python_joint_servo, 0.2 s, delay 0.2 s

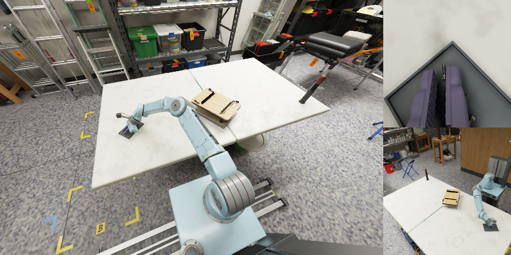R joints -2 82 49 59 -4 50 71, 647 406 17, -15 80 -58, 98 19 0, 11. Torso joints 478. Base. Camera 11 159 700, 59 -21 -78, -34 -94 0
arm.servo_j([-0.042, 1.424, 0.860, 1.033, -0.072, 0.877, 1.237])
arm.gripper.move(0.011)
torso.move(0.478)
base.move(0.000, 0.000, 0.000)

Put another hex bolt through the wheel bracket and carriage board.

arm.gripper.move(0.008)
